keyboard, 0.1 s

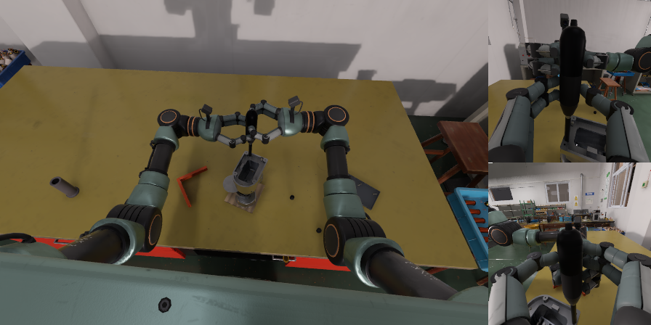R 9 446 418, -100 0 -1, -1 -1 100, 30, tips 0 -23 128, 12 24 131, -12 24 131. L 14 488 421, 99 -2 -13, -13 1 -99, 26, tips 0 22 145, 12 -21 146, -12 -21 146. Base. Camera 799, 0 84 54, 100 0 0

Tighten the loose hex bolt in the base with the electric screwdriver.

L> x15
